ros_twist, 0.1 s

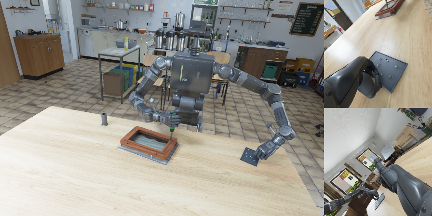R 383 8 231, -37 92 10, 92 35 17, 0, tips 65 95 80, 22 46 76, 5 41 73, -11 39 72, -28 42 73. L 329 498 5, -14 -11 -98, -63 77 0, 0, tips 18 -41 104, 19 -54 106, 7 -43 69, -10 -40 61, -20 -39 55. Base. Camera 1392 79 779, -87 -17 -45, -23 97 7

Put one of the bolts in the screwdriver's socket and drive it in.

right_twist: {linear: {x: 0.000, y: 0.000, z: 0.000}, angular: {x: 0.00, y: 0.00, z: 0.00}}
right_gripper: {position: 0.000}
right_thumb: {thumb_x: 0.000, thumb_y: 0.000, thumb_z: 0.000}
right_index: {index_x: 0.000, index_y: 0.000, index_z: 0.000}
right_middle: {middle_x: 0.000, middle_y: 0.000, middle_z: 0.000}
right_ring: {ring_x: 0.000, ring_y: 0.000, ring_z: 0.000}
right_little: {little_x: 0.000, little_y: 0.000, little_z: 0.000}
left_twist: {linear: {x: -0.007, y: -0.004, z: -0.005}, angular: {x: 0.00, y: 0.00, z: 0.00}}
left_gripper: {position: 0.000}
left_thumb: {thumb_x: 0.000, thumb_y: 0.000, thumb_z: 0.000}
left_index: {index_x: 0.000, index_y: 0.000, index_z: 0.000}
left_middle: {middle_x: 0.000, middle_y: 0.000, middle_z: -0.010}
left_ring: {ring_x: 0.000, ring_y: 0.000, ring_z: 0.000}
left_little: {little_x: -0.002, little_y: 0.001, little_z: -0.012}
cmd_vel: {linear: {x: 0.000, y: 0.000}, angular: {z: 0.00}}
